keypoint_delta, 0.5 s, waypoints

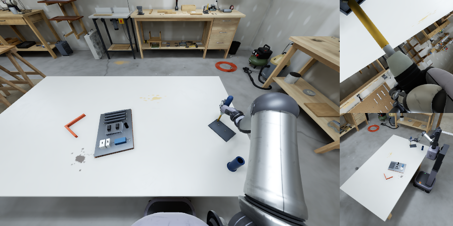R 350 506 508, 42 8 91, -90 16 40, 0, tips 14 56 98, 17 60 104, 4 31 101, -10 44 100. Base. Head 0 50. Camera 1408, 0 76 65, 100 0 0

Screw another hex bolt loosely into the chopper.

R530500495408501529404501513t501510494i500492499m500498499r500500500 B500500500
